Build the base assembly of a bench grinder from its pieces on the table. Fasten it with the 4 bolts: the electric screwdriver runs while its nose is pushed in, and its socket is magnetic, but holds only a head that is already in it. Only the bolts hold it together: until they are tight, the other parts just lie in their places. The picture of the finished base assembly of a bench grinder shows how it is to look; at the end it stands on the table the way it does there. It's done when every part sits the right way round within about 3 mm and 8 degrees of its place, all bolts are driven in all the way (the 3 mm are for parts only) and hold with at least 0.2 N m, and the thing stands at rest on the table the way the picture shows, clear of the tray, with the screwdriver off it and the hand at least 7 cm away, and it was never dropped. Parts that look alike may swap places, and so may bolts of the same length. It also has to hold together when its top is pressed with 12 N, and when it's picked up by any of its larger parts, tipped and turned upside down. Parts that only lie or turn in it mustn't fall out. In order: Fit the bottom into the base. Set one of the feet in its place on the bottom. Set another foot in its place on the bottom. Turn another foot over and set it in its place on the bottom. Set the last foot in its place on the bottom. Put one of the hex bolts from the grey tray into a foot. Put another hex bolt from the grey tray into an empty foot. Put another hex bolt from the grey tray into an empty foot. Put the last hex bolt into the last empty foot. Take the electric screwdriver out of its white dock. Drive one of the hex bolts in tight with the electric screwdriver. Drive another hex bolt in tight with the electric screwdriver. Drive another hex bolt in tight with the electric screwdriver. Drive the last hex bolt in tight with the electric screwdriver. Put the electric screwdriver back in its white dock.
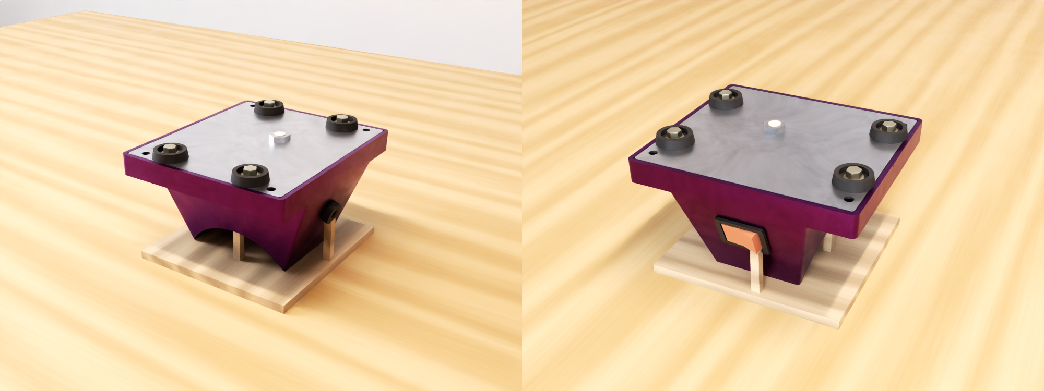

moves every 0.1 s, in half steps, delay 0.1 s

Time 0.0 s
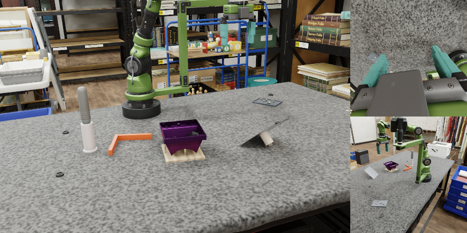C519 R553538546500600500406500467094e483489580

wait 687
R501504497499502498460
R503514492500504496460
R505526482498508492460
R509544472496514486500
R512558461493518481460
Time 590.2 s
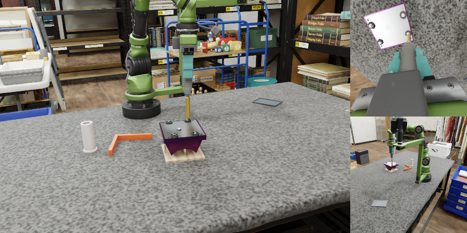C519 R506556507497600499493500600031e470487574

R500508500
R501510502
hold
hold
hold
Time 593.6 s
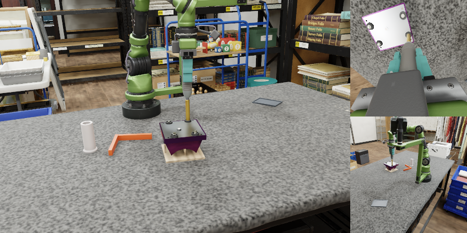C519 R506559507498600500493500600031e470487573

R498520501
hold
R498520501
R498522501
hold
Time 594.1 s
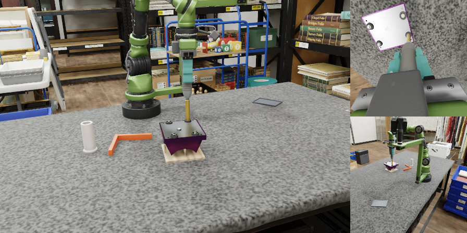C519 R506560506498600500493500600031e470487573

hold
hold
R498520501500502500500
hold
hold
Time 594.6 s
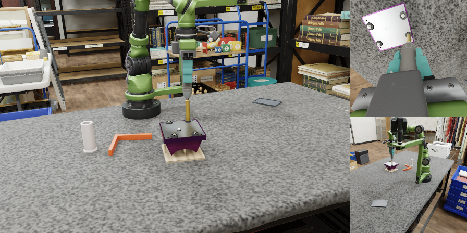C519 R506560506498600500493500600031e470487573

hold
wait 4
R499508503
R499478503
R501458502
R501466502
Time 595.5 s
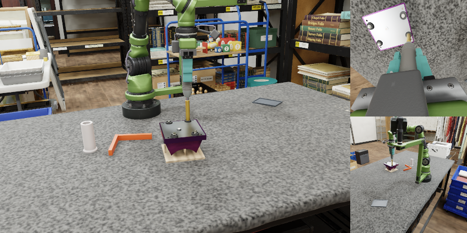C519 R506558507497600500493500600031e470487573

hold
hold
hold
hold
hold
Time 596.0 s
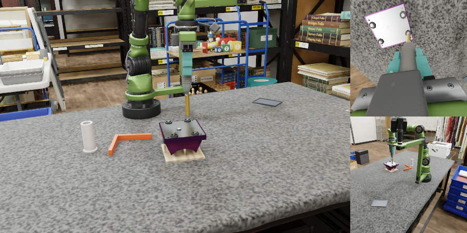C519 R506554507497600500493500600031e469487574

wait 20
R500494500
R500482500500502500500
R502474490500508500500
R502476466500512500500
R503488441500516500500
